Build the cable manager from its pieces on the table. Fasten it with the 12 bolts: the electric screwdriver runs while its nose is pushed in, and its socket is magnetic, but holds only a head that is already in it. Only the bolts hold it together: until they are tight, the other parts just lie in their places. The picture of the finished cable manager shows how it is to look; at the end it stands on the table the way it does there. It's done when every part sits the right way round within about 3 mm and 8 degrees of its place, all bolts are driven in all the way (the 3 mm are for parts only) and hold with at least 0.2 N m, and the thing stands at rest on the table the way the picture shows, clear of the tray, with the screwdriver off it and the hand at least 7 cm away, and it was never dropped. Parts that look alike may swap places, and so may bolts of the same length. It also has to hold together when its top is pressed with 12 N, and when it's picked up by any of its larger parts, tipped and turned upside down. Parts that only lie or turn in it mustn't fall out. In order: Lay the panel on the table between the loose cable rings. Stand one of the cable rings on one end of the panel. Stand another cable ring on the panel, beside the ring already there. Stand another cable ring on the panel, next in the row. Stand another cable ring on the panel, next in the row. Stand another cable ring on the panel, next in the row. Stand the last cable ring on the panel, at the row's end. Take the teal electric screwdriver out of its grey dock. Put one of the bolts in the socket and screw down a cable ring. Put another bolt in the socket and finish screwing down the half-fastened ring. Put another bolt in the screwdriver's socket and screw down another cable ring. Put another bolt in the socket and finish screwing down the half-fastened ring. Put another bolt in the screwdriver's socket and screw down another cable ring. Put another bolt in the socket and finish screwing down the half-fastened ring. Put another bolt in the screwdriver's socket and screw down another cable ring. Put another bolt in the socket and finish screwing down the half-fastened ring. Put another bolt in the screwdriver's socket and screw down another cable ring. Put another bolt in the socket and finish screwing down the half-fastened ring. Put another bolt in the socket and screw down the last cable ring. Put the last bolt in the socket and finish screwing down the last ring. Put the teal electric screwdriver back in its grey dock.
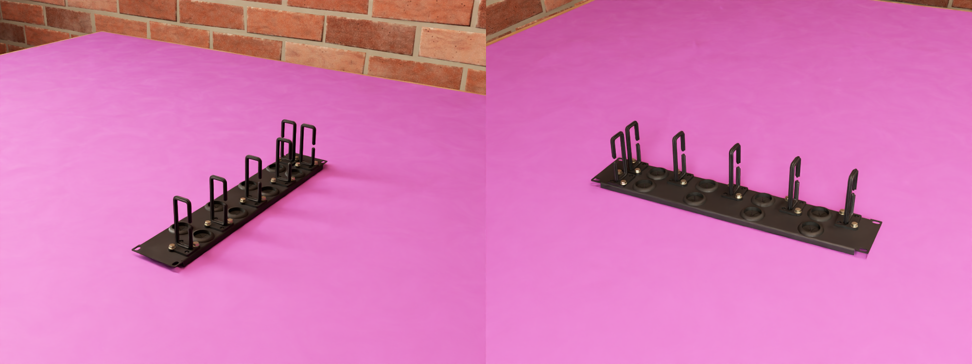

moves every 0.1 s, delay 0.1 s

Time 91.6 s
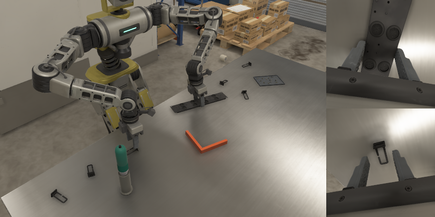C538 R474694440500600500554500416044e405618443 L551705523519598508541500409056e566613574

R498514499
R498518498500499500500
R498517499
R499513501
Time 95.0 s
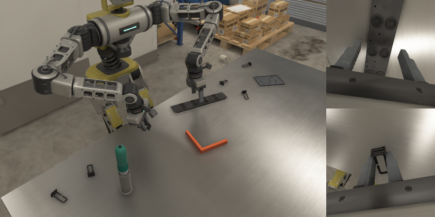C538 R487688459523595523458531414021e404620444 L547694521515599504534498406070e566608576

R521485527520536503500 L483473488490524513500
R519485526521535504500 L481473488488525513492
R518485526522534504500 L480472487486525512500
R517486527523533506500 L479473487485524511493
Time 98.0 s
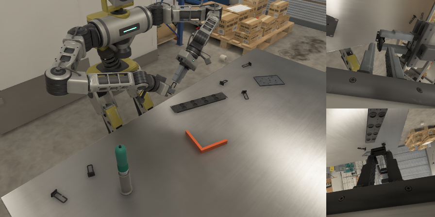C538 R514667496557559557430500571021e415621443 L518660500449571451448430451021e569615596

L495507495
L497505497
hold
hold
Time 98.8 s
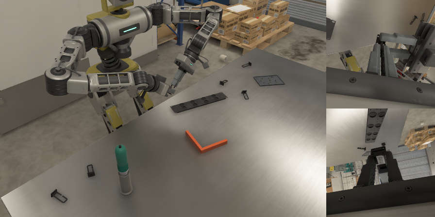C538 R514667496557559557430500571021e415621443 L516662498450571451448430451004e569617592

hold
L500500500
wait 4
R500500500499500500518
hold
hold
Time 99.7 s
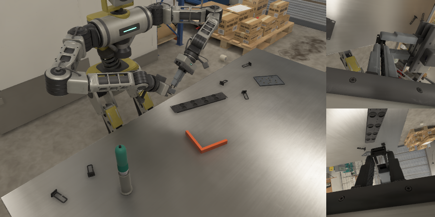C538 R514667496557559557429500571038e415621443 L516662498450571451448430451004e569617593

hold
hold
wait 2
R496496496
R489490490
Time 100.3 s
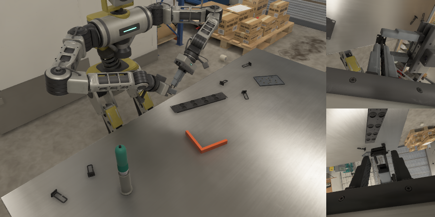C538 R514667496557560557429500571039e415621443 L516662498450571451448430451004e569617592

R485486486
R486484486
R491488490
R496495496
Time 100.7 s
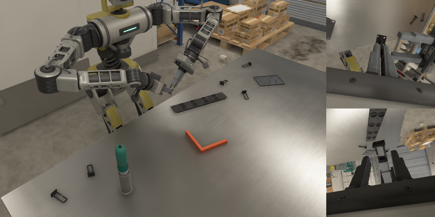C538 R508661490557560556430500571039e407619443 L516662498450571451448430451004e569617592

hold
hold
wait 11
R500500499
R496502494498499500500 L503499502499503498500
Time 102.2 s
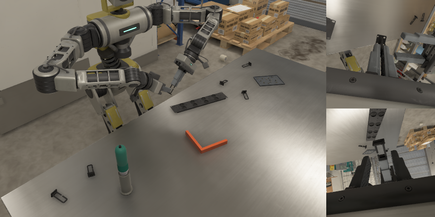C538 R507660490557560557429500571039e406619443 L516662498450571451448430451004e569617592

R490506488494497500500 L508498505497506494500
R480511479490494500500 L515500510494514488500
R472514471486491501504 L520503514490523481500
R468517466484490501500 L523507516489528478500
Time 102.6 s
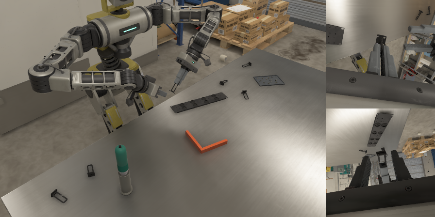C538 R501664483553566553425508566040e402619444 L521662501452574454432435466004e569617595

R467518465483489502500 L524510516489531477500
R467518465484488502500 L524510516489533476500
R468518464484488502500 L524510516489534477500e499498509
R468518464484488503500 L524511516490535478500
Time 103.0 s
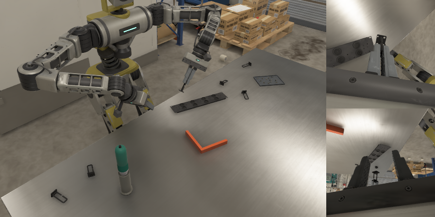C538 R487671468544579544415520548043e392619446 L531666508460583461409462514004e569618600

R468517464485487504503 L524511516491535479500
R467516463486487504500 L525511516492536480500
R466515462486487504500 L525509516493537480500
R466515463486486505496 L525509516494538481500
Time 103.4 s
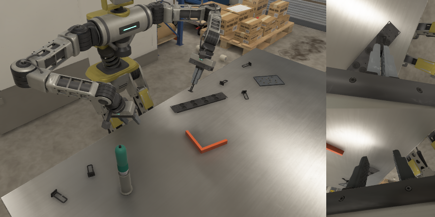C538 R472679451532589532406524526046e386617449 L542671516468590469424494564004e569618604

R466515463487486505497 L525508514495538482500
R465515462488486506500 L525509515496538484500
R463516461488485506500 L525510516497539484500
R465516461488485506500 L525511516498540485500
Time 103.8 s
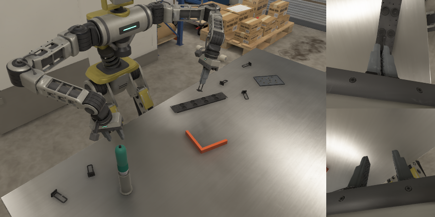C538 R457685435519596520402519500043e381618451 L553675522477595478472515595004e568618606

R466515462488485507500 L525511516499540486500
R467514463489485508500 L525510516500540487500e500497502
R468513464491486508504 L524510516501541488500
R474509472493489506500 L525508515502541489500
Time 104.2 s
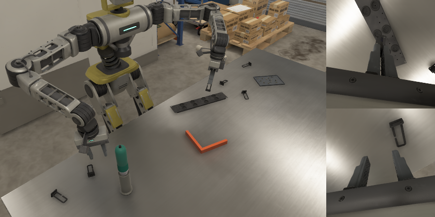C538 R442692418506600506403507476044e380619452 L564680529487598488535516592004e568618608

R483505482495492504497 L524507516503540491500
R491503491497496502500 L523508516503539492500
L521510514503536493500
L514514509503526495500
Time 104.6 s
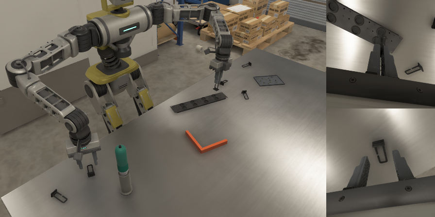C538 R435694411500600500406500466044e379619452 L574683536496600497582505557004e568619609

L508518505502514497500
L504517502501506498500
L501511501
L500505500500500500500
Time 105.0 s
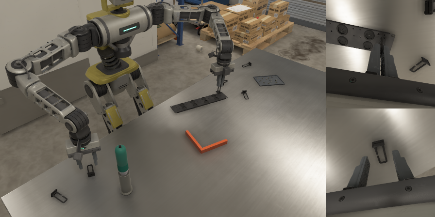C538 R435694411500600500406500466044e379619452 L578690538500600500592500539004e568621608

hold
hold
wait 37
R500500500500500500503
R500503500 L500501500
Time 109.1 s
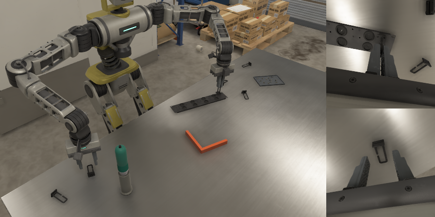C538 R435694411500600500406500466044e379619452 L578691538500600500592500539004e568621608

R500508500500500500494 L500502500
R500513500 L500503501
R501516501500499500500 L501504501
R502516501 L501504501
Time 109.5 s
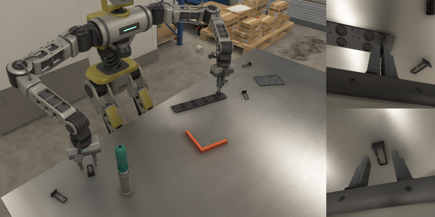C538 R435697411500600500406500466040e380620452 L578692538500600500592500539004e568621608

R501514500 L500504500
R500511500 L500503500
R499508500 L501502500
R499505500 L501502500
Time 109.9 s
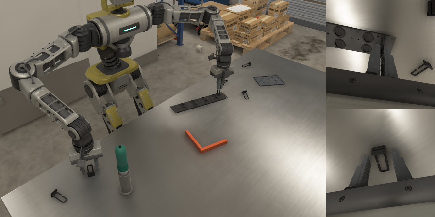C538 R435704411500600500406500465040e382622451 L578693539500600500592500539004e568622608

R500502500
L500502500
R500500500500500500460
hold
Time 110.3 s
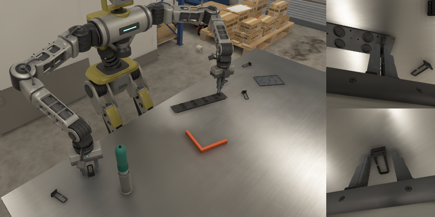C538 R435705411500600500406500465040e382622451 L578693539499600500592500539004e568622608

hold
hold
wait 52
R501498500 L500502500500500500514
R501493500 L500501500500500500507
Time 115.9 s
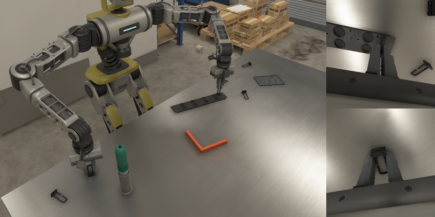C538 R435705411500600500406500465021e382622451 L578693539500600500592500539004e568622608

R503487504500502500500 L500501500500500500503
R510481512502505498500
R519480521505508495500 L500499500
R529483530508511494500e501494499 L500498500
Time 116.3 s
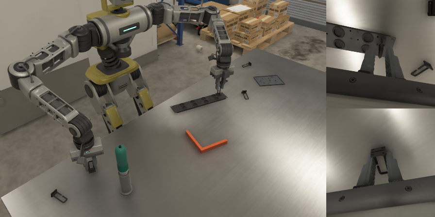C538 R437700414502600501405502468021e380621452 L578694539500600500592500540019e568622608

R535486536510514493500 L499493499
R536488539511515493500 L498486498
R535489540511515493500 L493479495498499502500
R537488539511514493500 L482475489495497506504
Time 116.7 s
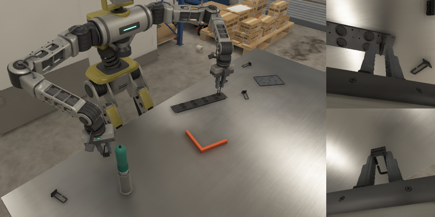C538 R451693429513598513402514489021e381619451 L577691538500600500592500539019e568621608

R538487539512514494500e511499494 L471474483492495509503
R537486539513514495500 L463474477490493511500e500494501
R535484539513514495500e510499495 L458476475490492512500
R535485540513514495500 L458477474490493513500e501497496
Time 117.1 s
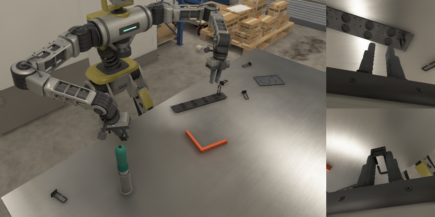C538 R468687446526593526404523514021e386619449 L566679531488599489588516545022e568619609

R535486541514513496500 L458477473490493514504
R536485541515513496500 L458476472489493514500
R535486540515513497500 L458479474490493515500
R534484539515512497500 L459479475491493515500
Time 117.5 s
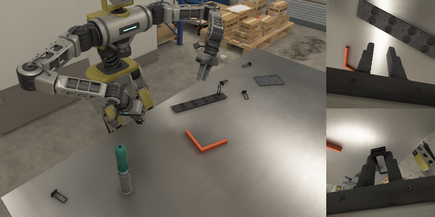C538 R483681464538584538410523538021e392619447 L547669519471592472577540550026e568618607

R534483538515512497500 L459479475491493515504e501501492
R535484538516512498500 L460480475491494515500
R535485538516511499500 L465482477492495513500
R535487537516510499500 L474486483494496510500
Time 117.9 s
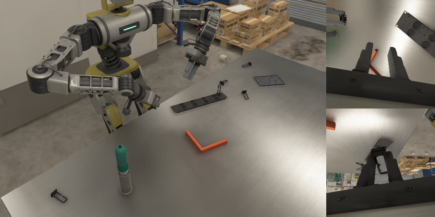C538 R498674481548573548420515558021e401621444 L529660508456578457560562550030e569619603

R531488533515509498500 L483490491496498507500
R523490525512507499500 L492495497
R515493516507504500500
R507497507503502500500
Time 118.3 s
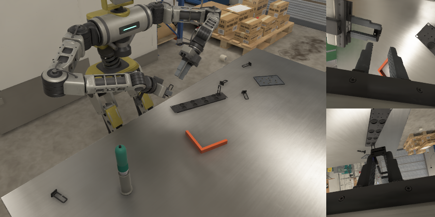C538 R512668495556561556429501570021e413623443 L521655504449571450551571549030e569621600

hold
R499500499
hold
hold
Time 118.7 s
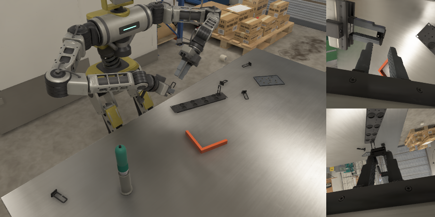C538 R513668497557559557430499571021e414623443 L521655504449571450551571548030e569621600

R500500500
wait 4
L500500500500499500496
L498502499
L495506497500500501495
L493510494
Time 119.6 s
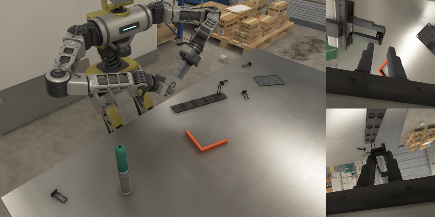C538 R513668497557560557430500571021e414623443 L521655503450571450551571549026e569621600

L492512492
L492513493
L492511493
L494508494
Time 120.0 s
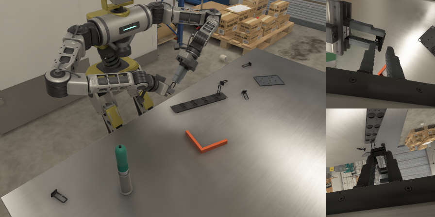C538 R513668497557560557430500571021e414623443 L518660501449570450551571549021e569623596

L495506496
L498504498
hold
hold
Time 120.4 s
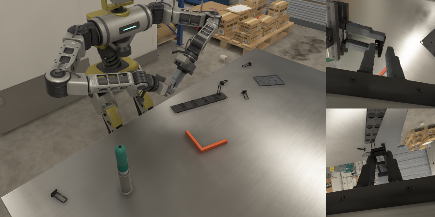C538 R513668497557559557430500571021e414623443 L515663499449570450550571549021e569624594

L500500500500500500480
hold
hold
hold
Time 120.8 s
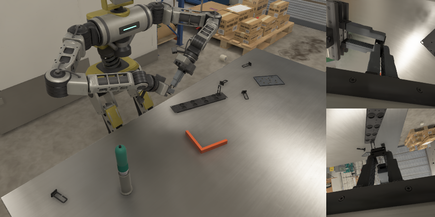C538 R513668497557559557430500571021e414623443 L515663499449570450550571549005e569624594

hold
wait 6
R500500500500500500518
hold
hold
